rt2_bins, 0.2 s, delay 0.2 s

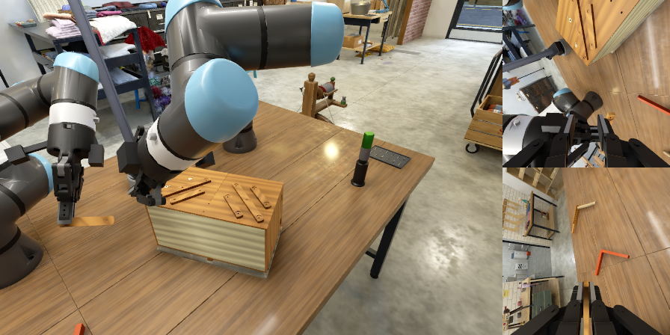R 354 -272 281, 55 -49 -67, -69 19 -70, 7. L 428 -165 327, -74 -16 -66, 66 -38 -65, 32. Camera 854 -306 619, -58 58 -57, 72 70 -3

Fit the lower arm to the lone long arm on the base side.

0 129 145 137 119 132 148 255 128 128 128 128 128 128 156
